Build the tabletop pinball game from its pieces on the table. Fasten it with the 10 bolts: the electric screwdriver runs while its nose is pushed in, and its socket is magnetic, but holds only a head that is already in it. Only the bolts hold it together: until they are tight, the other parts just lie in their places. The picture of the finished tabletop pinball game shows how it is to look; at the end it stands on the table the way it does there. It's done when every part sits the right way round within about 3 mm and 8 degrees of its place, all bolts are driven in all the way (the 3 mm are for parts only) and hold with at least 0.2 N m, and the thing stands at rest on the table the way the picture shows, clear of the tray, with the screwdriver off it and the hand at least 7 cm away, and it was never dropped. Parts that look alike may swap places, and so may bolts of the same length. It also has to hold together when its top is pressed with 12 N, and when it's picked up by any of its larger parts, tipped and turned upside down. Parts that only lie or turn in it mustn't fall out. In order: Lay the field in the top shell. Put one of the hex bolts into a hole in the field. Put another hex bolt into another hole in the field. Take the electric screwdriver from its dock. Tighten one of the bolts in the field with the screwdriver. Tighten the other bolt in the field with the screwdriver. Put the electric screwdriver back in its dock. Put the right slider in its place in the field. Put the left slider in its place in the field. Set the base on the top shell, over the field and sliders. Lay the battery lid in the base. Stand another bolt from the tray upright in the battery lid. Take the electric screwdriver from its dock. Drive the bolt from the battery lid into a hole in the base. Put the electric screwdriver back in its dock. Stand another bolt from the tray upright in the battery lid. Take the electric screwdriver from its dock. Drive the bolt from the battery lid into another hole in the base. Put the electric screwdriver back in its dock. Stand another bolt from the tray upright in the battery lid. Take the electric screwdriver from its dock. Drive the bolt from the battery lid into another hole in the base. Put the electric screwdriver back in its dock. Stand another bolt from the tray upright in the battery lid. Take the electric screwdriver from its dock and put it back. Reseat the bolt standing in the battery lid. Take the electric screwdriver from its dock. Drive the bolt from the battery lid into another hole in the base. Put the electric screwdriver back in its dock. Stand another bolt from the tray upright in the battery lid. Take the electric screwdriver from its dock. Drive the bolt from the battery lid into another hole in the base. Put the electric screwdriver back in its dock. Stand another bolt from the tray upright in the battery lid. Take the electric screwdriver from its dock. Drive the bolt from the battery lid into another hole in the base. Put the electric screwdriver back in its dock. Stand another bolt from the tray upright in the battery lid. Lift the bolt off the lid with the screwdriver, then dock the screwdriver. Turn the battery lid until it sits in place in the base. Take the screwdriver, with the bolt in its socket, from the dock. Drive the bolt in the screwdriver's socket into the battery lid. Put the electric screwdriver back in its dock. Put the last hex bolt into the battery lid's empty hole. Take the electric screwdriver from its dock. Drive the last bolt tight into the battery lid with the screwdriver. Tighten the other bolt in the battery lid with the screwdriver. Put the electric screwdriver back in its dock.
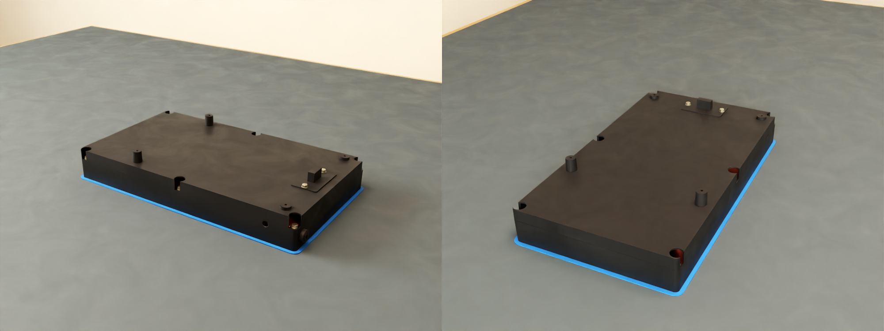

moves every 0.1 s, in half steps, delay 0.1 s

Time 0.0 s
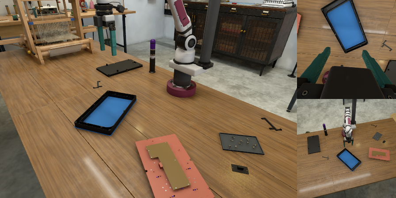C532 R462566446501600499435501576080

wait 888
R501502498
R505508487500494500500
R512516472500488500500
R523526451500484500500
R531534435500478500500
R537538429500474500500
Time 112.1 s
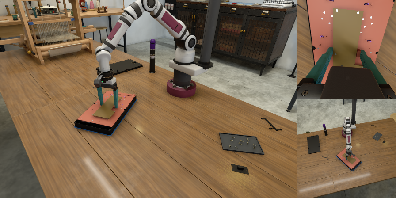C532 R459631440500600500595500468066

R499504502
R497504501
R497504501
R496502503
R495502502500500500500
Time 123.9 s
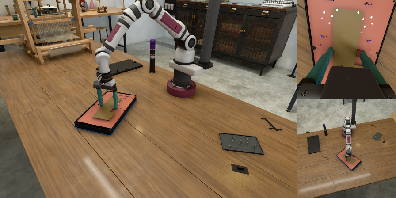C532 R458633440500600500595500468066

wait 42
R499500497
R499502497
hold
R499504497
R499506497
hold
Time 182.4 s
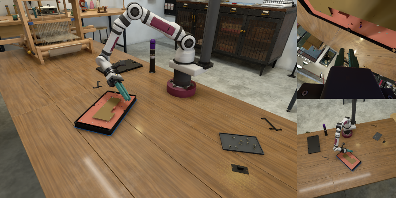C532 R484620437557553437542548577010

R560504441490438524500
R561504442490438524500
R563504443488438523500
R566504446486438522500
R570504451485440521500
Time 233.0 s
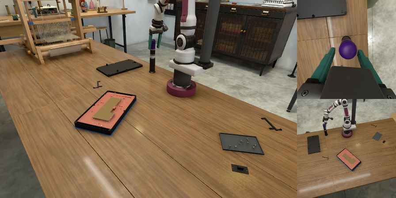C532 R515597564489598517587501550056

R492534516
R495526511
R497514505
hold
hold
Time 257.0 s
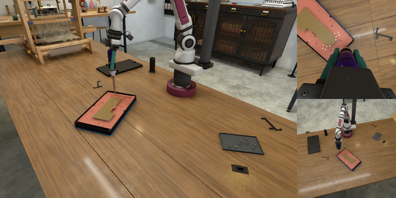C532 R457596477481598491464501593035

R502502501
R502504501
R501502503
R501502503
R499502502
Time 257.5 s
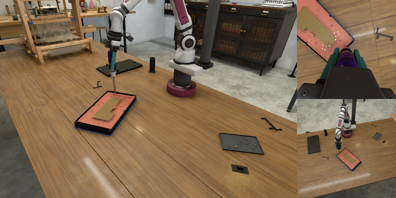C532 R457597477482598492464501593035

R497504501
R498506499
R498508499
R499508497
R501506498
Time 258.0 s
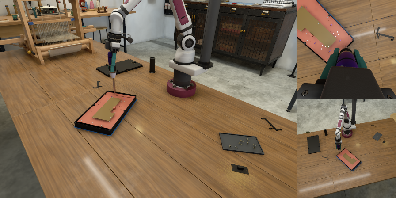C532 R456600477482598492463501593035

R503506499
hold
R504504502
hold
R501506503
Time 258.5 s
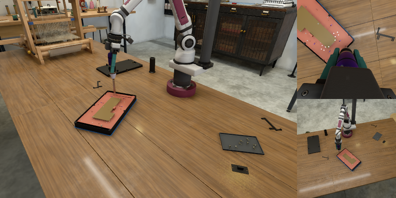C532 R457600477481598491463501593035

R499508502
hold
R498506499
R497506496
R499506497
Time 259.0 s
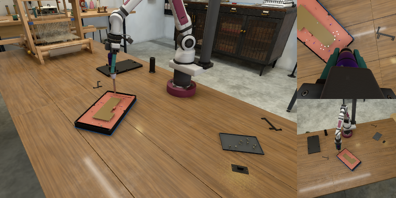C532 R457600478483598492464501593035

R500506500
hold
hold
hold
R499506502
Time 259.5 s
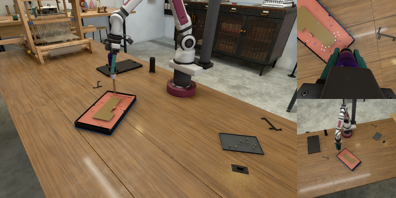C532 R457601477482598491464502593034

hold
R501506503
R501506503
hold
R499506502
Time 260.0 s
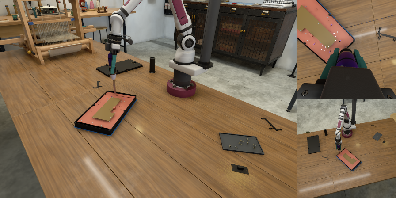C532 R457601477482598490464502593034

hold
R501506503
R501506503
hold
R499506502
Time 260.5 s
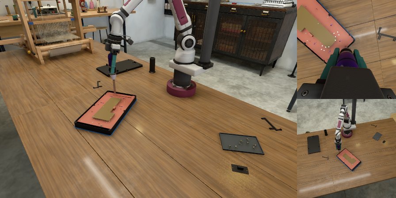C532 R457601477482598490464502593034

hold
hold
hold
hold
hold
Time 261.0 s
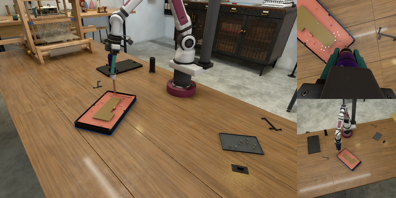C532 R457602477482598491464502593034

hold
R501506503
hold
hold
R499506502
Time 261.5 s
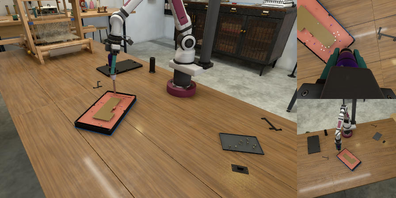C532 R457602477482598490464502593034

hold
hold
R501506503
hold
hold
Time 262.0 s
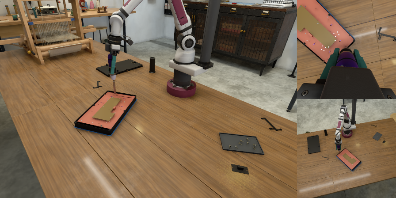C532 R457602477482598491464502593034

hold
hold
hold
hold
hold
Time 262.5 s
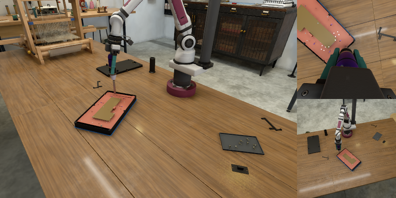C532 R457602477482598491464502593034

R499506502
hold
hold
hold
R499506502
hold
R499508502
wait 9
R499494502
R499474502
R500470500
R500480500
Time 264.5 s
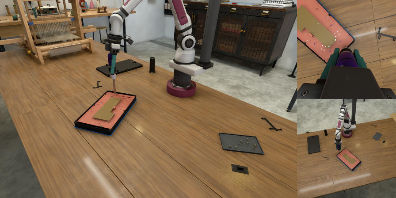C532 R457600477482598491464502593034

hold
hold
hold
hold
hold
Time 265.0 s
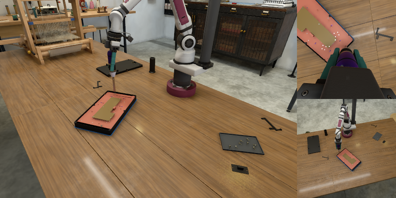C532 R457598477482598492464501593034

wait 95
R500496500
R502488496
R501476489500498500500
R497478467500492500500
R494488441500486500500
R490492418500482500500
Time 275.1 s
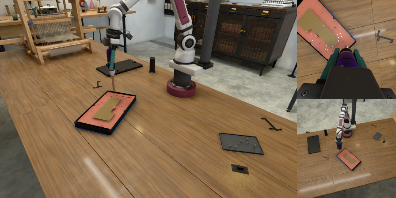C532 R456594472482598491460501592034

R486492405497480501500
R489492402497480501500
R495490405497478501500
R497490406497478501500
R496492403497480501500
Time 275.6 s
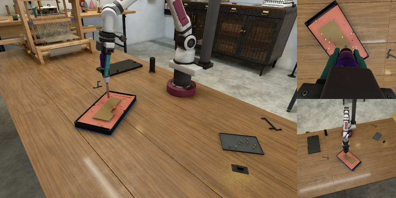C532 R454592447484598488443501582034

R496494403497480501500
R499492405498478499500
R501492406498480499500
R505494408497480501500
R505494411497480501500
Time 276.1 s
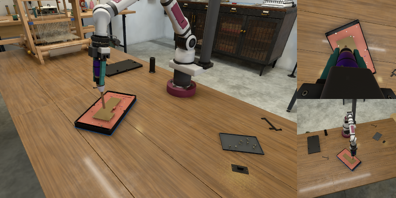C532 R453591421487598486429501570034

R505494415497482501500
R504504439497488501500
R500518469
R499516488497498501500
hold
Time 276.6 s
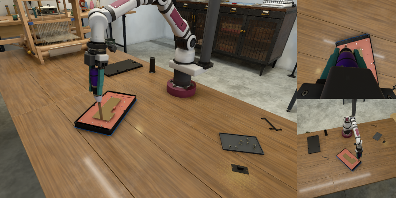C532 R454593405488598483422501562034

R500498500
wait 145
R500500500
R497506501
R496510500
R496512498
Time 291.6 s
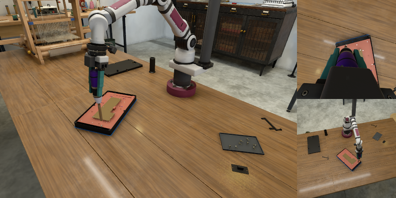C532 R454594405488598483421501562034

R500512500
R502510501
R500508500
R500508500
R500508500
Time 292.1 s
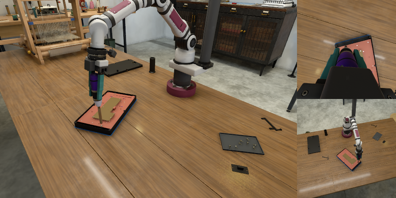C532 R453597405488598483421501562034

R501508498
R503510499
R504510502
R503510504
R501510503
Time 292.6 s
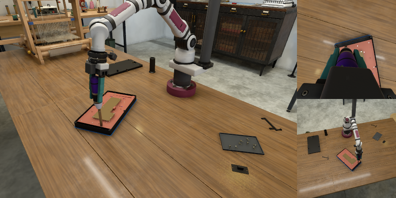C532 R453600405488598482421501562034

hold
R499508502
hold
R502510501
R501510498
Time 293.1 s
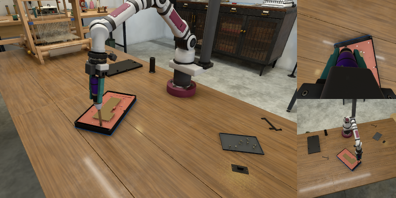C532 R453601405488598483421501562034

R504508497
hold
R504508500
R504508502
hold
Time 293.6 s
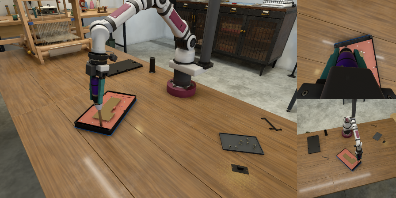C532 R453601405487598483421500562034

R502510501
hold
R500508500
R501508498501500498500
R501510498
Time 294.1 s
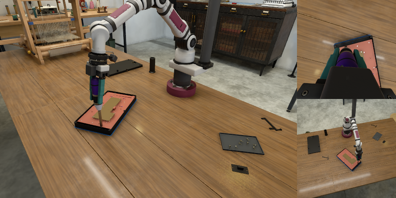C532 R453602405487598483421501562034

R503510499
hold
R502510501
hold
hold
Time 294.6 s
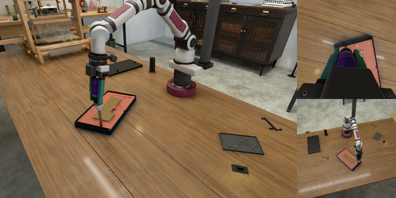C532 R453602405487598483421500562034

R502510501
hold
hold
R503510499
hold
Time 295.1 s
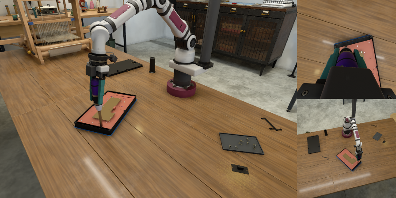C532 R453602405487598483421500562034

hold
hold
hold
hold
R502508501
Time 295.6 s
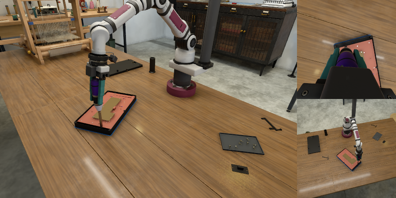C532 R453602405487598483421500562034

hold
hold
hold
hold
hold
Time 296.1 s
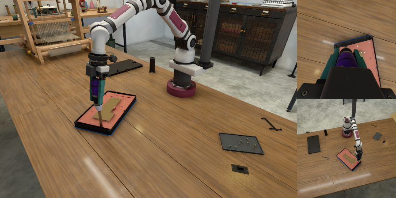C532 R453602405487598483421500562034

hold
R502510501
hold
hold
R502512501
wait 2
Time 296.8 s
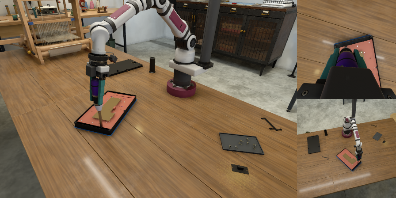C532 R453602405487598483421500562034

R503510499
hold
hold
R502510501
hold
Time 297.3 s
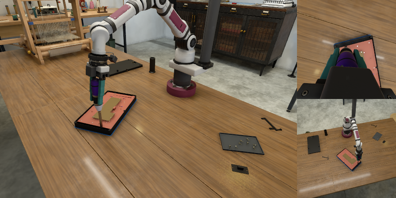C532 R453602405487598483421500562034

hold
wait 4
R502498501
R503476499
R503472499
R503480499
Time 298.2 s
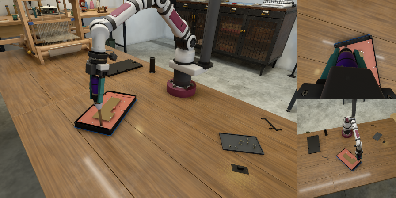C532 R453599405487598483421501562034

R500492500
hold
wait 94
R498490504
R495478511500502500500
R486472531500508500500
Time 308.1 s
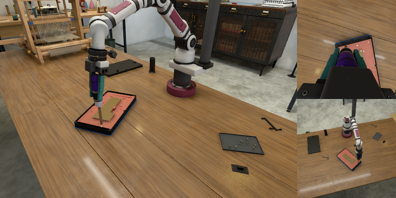C532 R453597405488598483421501562034

R476472560500514500500
R472472580500520500500
R474472590501524498500
R477474594503526499500
R476476595503526499500
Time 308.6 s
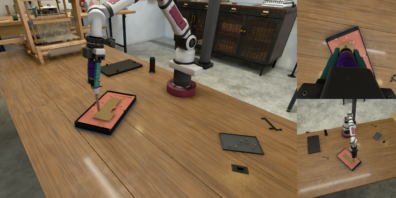C532 R448590422486598484431502573034

R479476597503526499500
R485474600502526501500
R489472600502526501500
R491474597501526498500
R494476596501526498500
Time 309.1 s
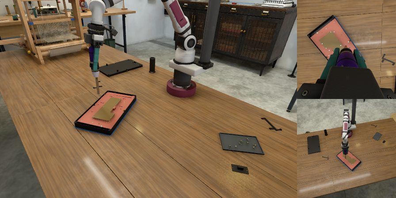C532 R443583448482598488451502587034

R497478597503528499500
R504478601503528499500
R512478603503528499500
R517478603503528499500
R516480600503528499500
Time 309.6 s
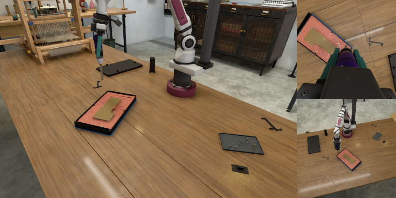C532 R444578475480598492474502597034

R517484599503528499500
R520486600503528499500
R525488600503528499500
R531488597503530499500
R539488594503530499500
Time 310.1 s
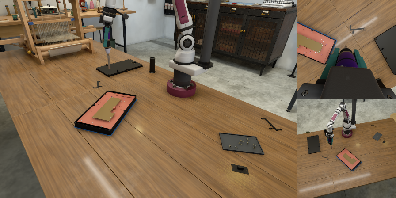C532 R450573503479598498500502600034

R546490595503530499500
R548492594501530498500
R552492592501532498500
R554490588503532499500
R558490584504532497500
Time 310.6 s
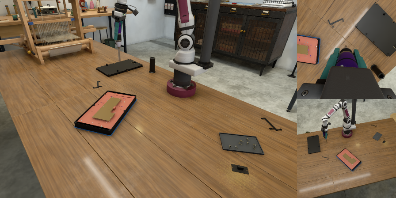C532 R462571528479598503528503596034

R564490580502532496500
R568492578501532498500
R573496573503534499500
R578502567504534497500
R581504562502534496500
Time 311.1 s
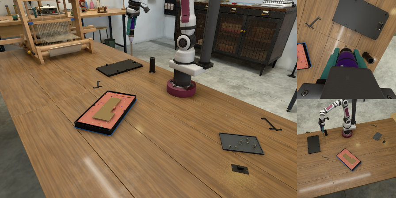C532 R480569549481598510555502583034

R584504559501536498500
R588506556501536498500
R592502554502538496500
R583510545502534496500
R563528530501526498500
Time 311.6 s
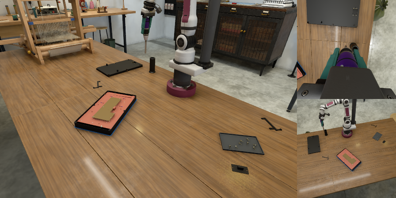C532 R504571565485598516580502560034

R538544517501516498500
R517554506
R504564500
R500570500
R498570499
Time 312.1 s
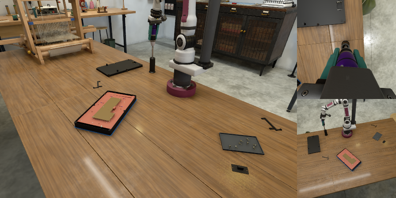C532 R513584569488598518587501550034

R499566497
R499554497
R498540499
R498526499
hold
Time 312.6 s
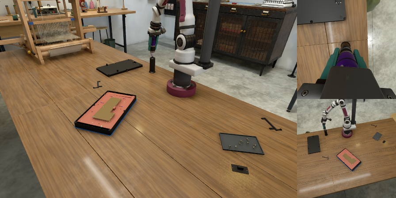C532 R513600569488598518587501550034

hold
hold
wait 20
R501502498
R502508496
R502514496
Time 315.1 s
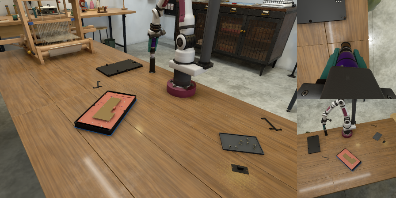C532 R513602569488598518587501550034

R501514498
R500508500
R500502500
hold
hold
hold
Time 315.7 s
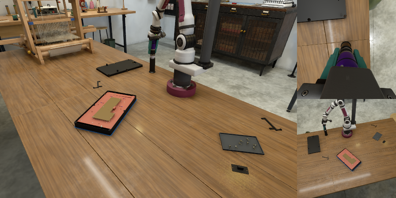C532 R513605568488598518587501550034

hold
R499502502500500500518
hold
hold
R500502500
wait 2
